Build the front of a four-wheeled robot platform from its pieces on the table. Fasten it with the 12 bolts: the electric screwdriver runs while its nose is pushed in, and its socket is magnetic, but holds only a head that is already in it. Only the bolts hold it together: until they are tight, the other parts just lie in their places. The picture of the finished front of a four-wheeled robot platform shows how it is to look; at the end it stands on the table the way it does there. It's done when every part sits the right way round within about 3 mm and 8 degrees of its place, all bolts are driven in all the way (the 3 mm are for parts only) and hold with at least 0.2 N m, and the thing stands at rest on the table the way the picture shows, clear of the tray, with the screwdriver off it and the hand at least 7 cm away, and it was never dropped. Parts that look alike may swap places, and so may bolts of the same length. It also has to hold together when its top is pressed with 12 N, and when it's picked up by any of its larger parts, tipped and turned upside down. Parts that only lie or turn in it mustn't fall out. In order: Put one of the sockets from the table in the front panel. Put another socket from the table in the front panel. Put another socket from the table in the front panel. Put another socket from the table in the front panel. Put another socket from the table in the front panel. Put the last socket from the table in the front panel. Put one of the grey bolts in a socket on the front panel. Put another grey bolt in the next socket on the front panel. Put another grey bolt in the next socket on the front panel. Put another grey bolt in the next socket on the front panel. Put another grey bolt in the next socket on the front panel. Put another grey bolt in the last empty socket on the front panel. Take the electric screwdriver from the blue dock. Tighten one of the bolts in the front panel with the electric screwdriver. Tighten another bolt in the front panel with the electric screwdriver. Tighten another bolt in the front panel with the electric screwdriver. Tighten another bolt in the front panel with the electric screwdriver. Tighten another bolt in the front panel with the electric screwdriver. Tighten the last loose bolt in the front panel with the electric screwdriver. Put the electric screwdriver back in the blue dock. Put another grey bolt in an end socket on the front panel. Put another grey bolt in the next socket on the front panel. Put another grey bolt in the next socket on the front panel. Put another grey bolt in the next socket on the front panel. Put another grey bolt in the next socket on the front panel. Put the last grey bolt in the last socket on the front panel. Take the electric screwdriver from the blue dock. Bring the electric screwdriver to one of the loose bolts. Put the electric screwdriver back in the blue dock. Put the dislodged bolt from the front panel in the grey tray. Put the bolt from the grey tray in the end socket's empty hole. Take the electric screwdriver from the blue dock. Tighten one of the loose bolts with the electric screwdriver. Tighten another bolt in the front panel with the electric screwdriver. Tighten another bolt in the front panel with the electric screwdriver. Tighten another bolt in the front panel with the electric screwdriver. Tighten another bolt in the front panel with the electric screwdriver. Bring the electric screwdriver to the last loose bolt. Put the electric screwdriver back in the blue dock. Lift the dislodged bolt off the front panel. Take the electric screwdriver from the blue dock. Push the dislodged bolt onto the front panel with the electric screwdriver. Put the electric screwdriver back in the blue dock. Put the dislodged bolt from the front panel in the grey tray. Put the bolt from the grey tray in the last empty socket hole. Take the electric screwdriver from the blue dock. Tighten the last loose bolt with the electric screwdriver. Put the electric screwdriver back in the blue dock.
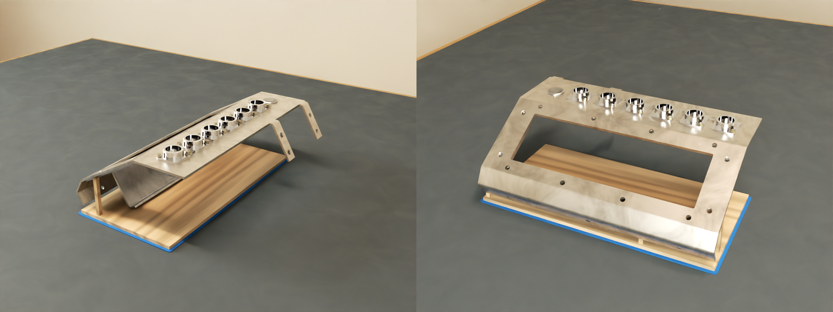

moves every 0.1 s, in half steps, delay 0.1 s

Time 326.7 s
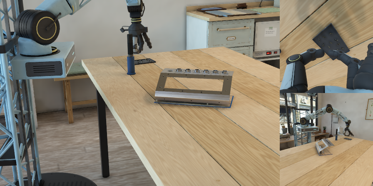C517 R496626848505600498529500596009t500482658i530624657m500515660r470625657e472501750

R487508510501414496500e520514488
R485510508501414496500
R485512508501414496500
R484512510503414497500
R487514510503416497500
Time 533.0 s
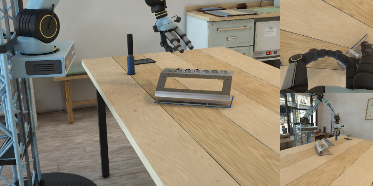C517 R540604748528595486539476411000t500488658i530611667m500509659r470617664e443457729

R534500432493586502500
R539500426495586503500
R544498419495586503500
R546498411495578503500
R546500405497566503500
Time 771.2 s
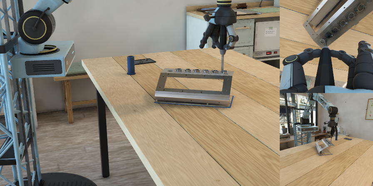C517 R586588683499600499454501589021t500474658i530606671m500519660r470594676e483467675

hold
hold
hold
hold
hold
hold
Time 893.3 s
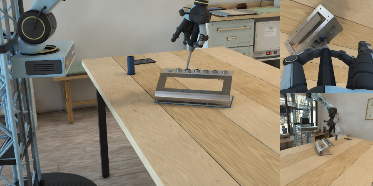C517 R555587697479598500456490589021t500474658i530606671m500519660r470594676e475458670

R509504502498500509500
R509506502497500510500
R509504502497500510500
R510502503497500510500
R510502503498500512500
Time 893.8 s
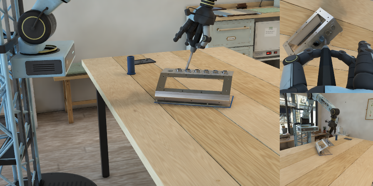C517 R557588697470595498457489589021t500474658i530606671m500519660r470594676e481464671

R512502502498500512500
R509504502498500509500
R509504502498500509500
R509504502497500510500
R510506503497500510500
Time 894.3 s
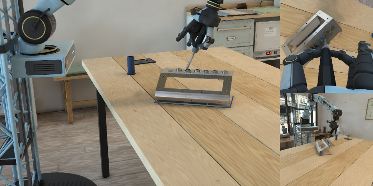C517 R560589698461592496458486590021t500474658i530606671m500519660r470594676e488471673

R507504504498500509500
hold
R498498499501500498500
R491496498502500491500
R487494497503500487500
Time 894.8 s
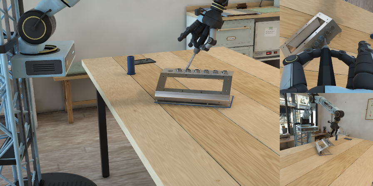C517 R561590698456590494459485590021t500474658i530606671m500519660r470594676e492476674

R484492494504500485500
R482492493504500485500
R481492495504500483500
R481492495504500480500
R478492495505500478500
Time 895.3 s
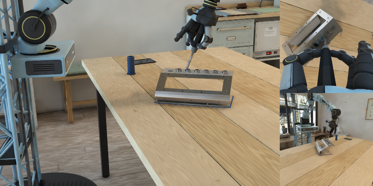C517 R558588697468595497457488589021t500474658i530606671m500519660r470594676e482466671

R477492494506500477500
R477492494505500478500
R477494494507500480500
R480494493507500480500
R480496493505500481500
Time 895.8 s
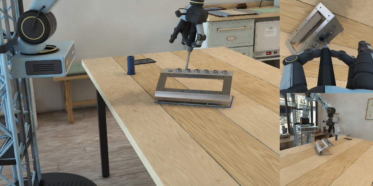C517 R553587696488599502455492589021t500474658i530606671m500519660r470594676e468453668

R481496495504500483500
R483496496504500485500
R485496496503500487500
R490498497502500491500m500480489
R496500499
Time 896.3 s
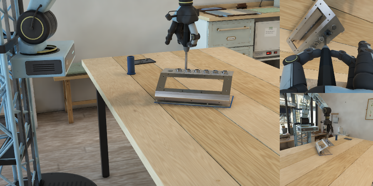C517 R548586695503600506454496589021t500474658i530606671m500519660r470594676e457446666

hold
R500500500
hold
hold
hold
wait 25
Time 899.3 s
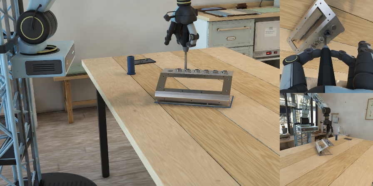C517 R548586695504600507454496589021t500474658i530606671m500519660r470594676e456446666

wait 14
R502500501
hold
hold
R501500498
hold
hold
hold
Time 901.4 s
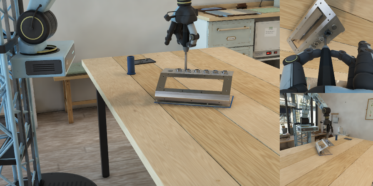C517 R548586695504600507454496589021t500474658i530606671m500519660r470594676e456446666

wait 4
R500502500
R500506500
R502508501
R502508501
hold
Rm500480490
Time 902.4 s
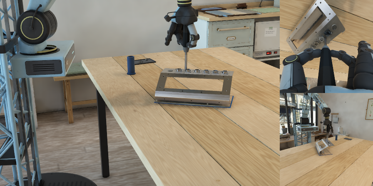C517 R548587695504600507454496589021t500474657i530606671m500519659r470594676e457446666

R500506500
hold
hold
hold
hold
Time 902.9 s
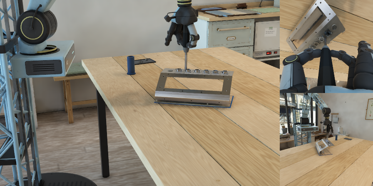C517 R548587695504600507454496589021t500474657i530606671m500519659r470594676e457446666

hold
R500506500
hold
hold
hold
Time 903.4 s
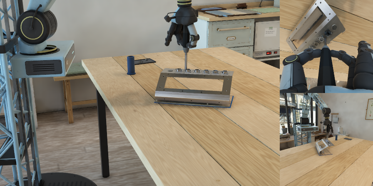C517 R548587695504600507454496589021t500474657i530606671m500519659r470594676e457446666

hold
hold
R499506502
hold
hold
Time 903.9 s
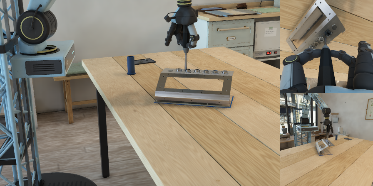C517 R548587695504600507454496589021t500474657i530606671m500519660r470594676e457446666

hold
hold
R499506502
hold
R498506499
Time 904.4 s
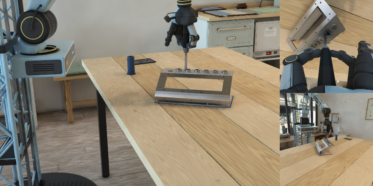C517 R548588695504600506454496589021t500474657i530606671m500519660r470594676e457446667

hold
hold
hold
R500506500
hold
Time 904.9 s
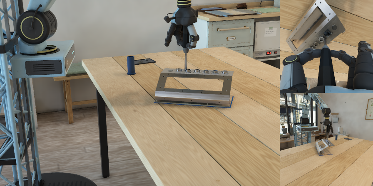C517 R548588695504600507454496589021t500474657i530606671m500519660r470594676e457446666

hold
hold
hold
hold
hold
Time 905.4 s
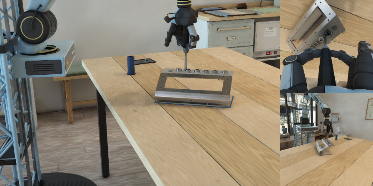C517 R548588695504600507453496588021t500474657i530606671m500519660r470594676e457447666

hold
R500506500
hold
hold
R500506500
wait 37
R498500499
R498492499
R498482499501500498500
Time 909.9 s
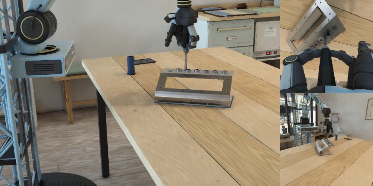C517 R548588695504600507454496589021t500474657i530606671m500519660r470594676e457446666

R500474500m500480489
R490472502
R479486506
R474496509
R471500510
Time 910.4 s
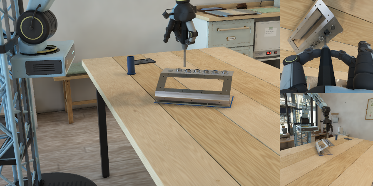C517 R546583695505600507454496589021t500474658i530606671m500519660r470594676e453444666

R475502508
R483502504
hold
hold
R500498500
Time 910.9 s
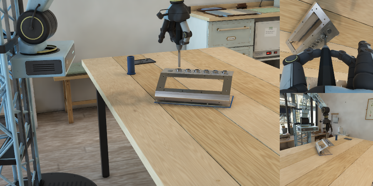C517 R541584697505600507454496589021t500474658i530606671m500519660r470594676e450442667

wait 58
R497498500
R492498501
R489498501
R489500501
R489500501
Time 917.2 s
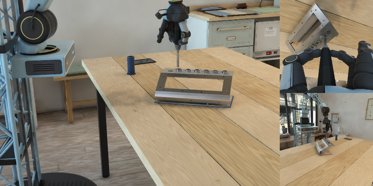C517 R539584697505600507454496589021t500474658i530606671m500519660r470594676e449442667

R489500501500502497500
R493500502
R497502500500500500500
R502504501
hold
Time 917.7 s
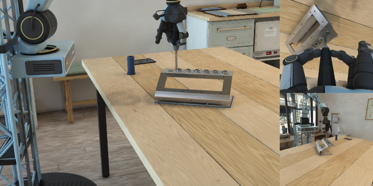C517 R537585697506600507454496589021t500474658i530606671m500519660r470594676e447441667

R500502500
hold
R500502500
R500502500
hold
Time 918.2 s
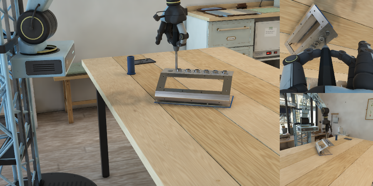C517 R538586698506600507454496589021t500474658i530606671m500519660r470594676e448442667

hold
hold
hold
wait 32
R501502498
R498502496504500498500
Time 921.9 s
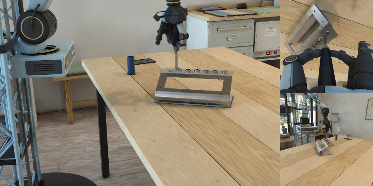C517 R538586697506600507454496589021t500474658i530606671m500519660r470594676e448442667

R494502492506500492500
R489502491509500489500
R486502491510500488500
R486504488512500486500
R485504487513500485500
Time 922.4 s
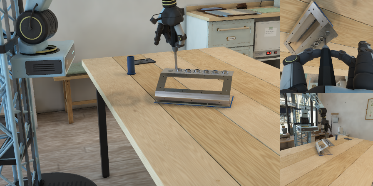C517 R536586696513598514454494589021t500474658i530606671m500519660r470594676e444440665

R485504487513500485500
R486506488512498486500
R488506490512498489500
R491506492509500492500
R492506494508500491500
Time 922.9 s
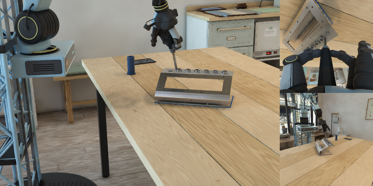C517 R532587693525594524453490587021t500474658i530606671m500519660r470594676e438438658

R491506495508500491500
R492504494508500491500
R492504494506500492500e493502474
R491504495506500492500
R492504494506500492500
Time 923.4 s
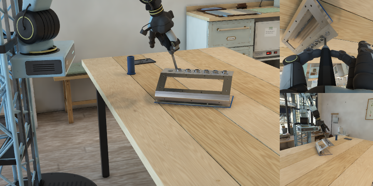C517 R530588691532590530452488587021t500474658i530606671m500519660r470594676e435438651

R494504492508500491500
R492504494509498492500
R492506494508498494500
R492506494506500492500
R491506495508500491500
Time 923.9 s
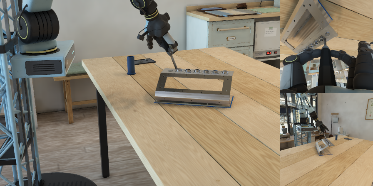C517 R529589690538585536451486586021t500474658i530606671m500519660r470594676e434440637

R492506494508500491500
R497504495505500494500
hold
R502500504500500503500
R505498507498500506500
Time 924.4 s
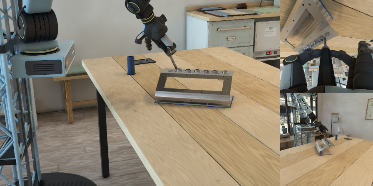C517 R527590689543581539450485585021t500474658i530606671m500519660r470594676e433445623

R508496509494500508500
R509496511491500511500e509476580
R511494509491500511500
R512494507491500511500
R511494509491500511500
